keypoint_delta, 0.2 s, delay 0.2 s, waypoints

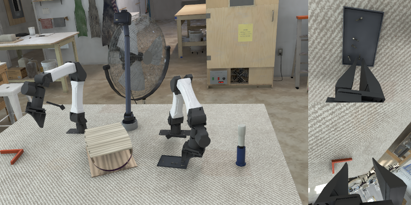R -654 666 1451, -22 85 -47, 44 -35 -83, 69. L 78 824 1286, -17 98 7, 37 0 93, 14. Camera 852, -3 37 93, 100 8 0

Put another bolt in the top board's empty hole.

R500500501499500497501499498 L500504500
